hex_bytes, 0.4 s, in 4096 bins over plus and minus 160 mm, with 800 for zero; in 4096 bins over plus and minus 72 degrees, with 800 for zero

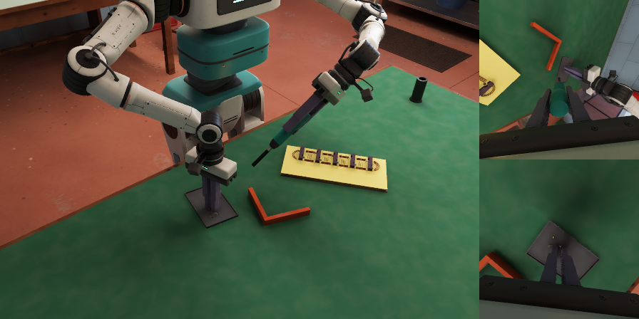R -64 839 832, -1 100 0, -85 -1 53, 9. L 146 655 941, -67 70 -23, -41 -61 -68, 35. Base. Camera 854, 1 63 78, 100 -1 0

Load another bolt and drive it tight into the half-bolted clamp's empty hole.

8018008048037FE80BFFF800800800800800800CF8800800800
